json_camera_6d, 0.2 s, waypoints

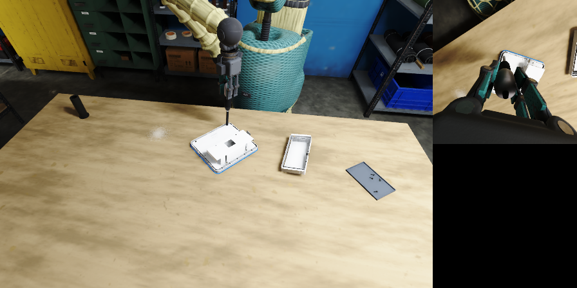R 48 -213 945, 1 69 72, 61 57 -55, 32. Base. Camera 750, -1 -68 -73
{"arm": {"position": [0.048, -0.213, 0.945], "rotation": [0.791, -0.449, 0.416, 0.612, 0.565, -0.553], "gripper": 0.032}, "base": [0.000, 0.000, 0.000]}

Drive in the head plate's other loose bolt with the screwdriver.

{"arm": {"position": [0.048, -0.212, 0.947], "rotation": [0.794, -0.441, 0.418, 0.608, 0.569, -0.554], "gripper": 0.000}, "base": [0.000, 0.000, 0.000]}
